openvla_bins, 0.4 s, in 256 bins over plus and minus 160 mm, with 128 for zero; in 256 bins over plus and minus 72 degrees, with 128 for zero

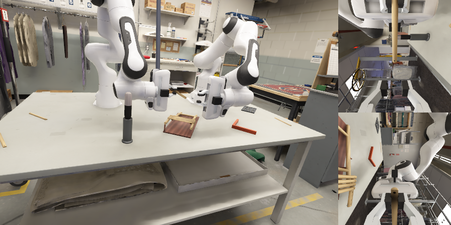R 24 -106 903, 93 -3 36, 10 -94 -33, 11. L 138 -64 819, -93 3 -36, -10 94 33, 23. Camera 406, 10 -94 -33

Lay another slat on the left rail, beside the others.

128 128 128 128 128 128 26 106 129 121 129 130 124 50
